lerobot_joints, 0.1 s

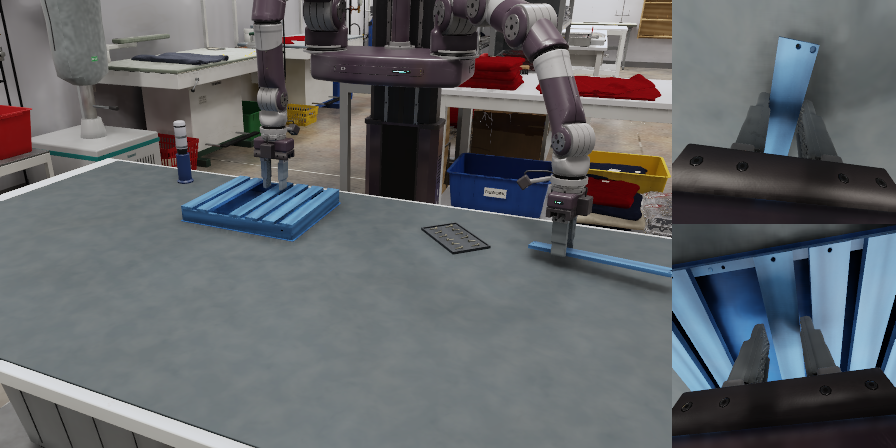R joints 2 50 37 96 1 -5 -4, 373 -197 58, 3 0 -100, -2 100 0, 36. L joints 41 82 9 54 1 30 33, 454 526 36, 7 5 -100, -96 29 -5, 32. Torso joints 815. Base. Camera 1628 515 532, -85 -36 -38, -39 92 0
{"right_j1.pos": 1.8, "right_j2.pos": 50.1, "right_j3.pos": 37.0, "right_j4.pos": 95.7, "right_j5.pos": 0.9, "right_j6.pos": -4.9, "right_j7.pos": -4.0, "right_grip.pos": 38, "left_j1.pos": 40.6, "left_j2.pos": 82.1, "left_j3.pos": 9.3, "left_j4.pos": 53.5, "left_j5.pos": 0.6, "left_j6.pos": 30.3, "left_j7.pos": 32.7, "left_grip.pos": 34, "t1.pos": 815.0, "forward.pos": 0.0, "left.pos": 0.0, "turn_left.pos": 0.0}

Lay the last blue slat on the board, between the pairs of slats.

{"right_j1.pos": 2.4, "right_j2.pos": 47.9, "right_j3.pos": 37.5, "right_j4.pos": 95.7, "right_j5.pos": 1.5, "right_j6.pos": -8.6, "right_j7.pos": -11.4, "right_grip.pos": 53, "left_j1.pos": 36.6, "left_j2.pos": 75.9, "left_j3.pos": 14.1, "left_j4.pos": 59.9, "left_j5.pos": 0.5, "left_j6.pos": 16.3, "left_j7.pos": 32.1, "left_grip.pos": 23, "t1.pos": 815.0, "forward.pos": 0.0, "left.pos": 0.0, "turn_left.pos": 0.0}
